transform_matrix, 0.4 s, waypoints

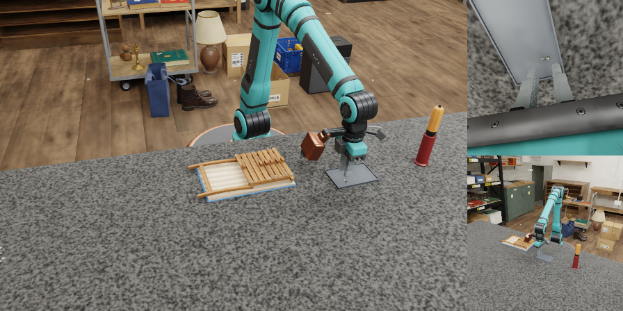R 685 -76 50, 0 0 -100, 95 -32 0, 21. Base. Camera 1378 -928 855, -69 43 -58, 53 85 0
matrix: 0.316 0.949 -0.003 0.685 0.949 -0.316 -0.003 -0.076 -0.004 -0.002 -1.000 0.050; gripper: 0.021
base: 0.000 0.000 0.000

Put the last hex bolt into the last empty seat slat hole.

matrix: 0.316 0.949 -0.003 0.686 0.949 -0.316 -0.003 -0.076 -0.004 -0.002 -1.000 0.015
